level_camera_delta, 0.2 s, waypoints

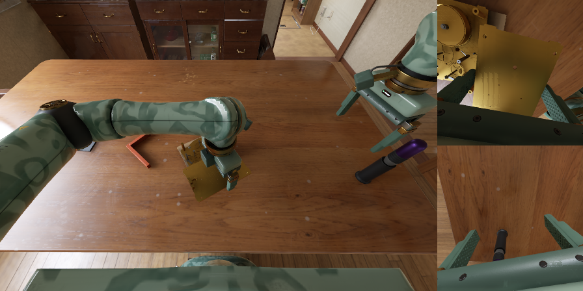R 342 314 272, 0 100 0, -26 0 97, 110. L 3 436 221, -1 100 0, 49 1 -87, 107. Base. Head 0 55. Camera 537, 0 82 57, 100 0 0

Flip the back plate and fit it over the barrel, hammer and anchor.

R500500500 L490504525500500500490
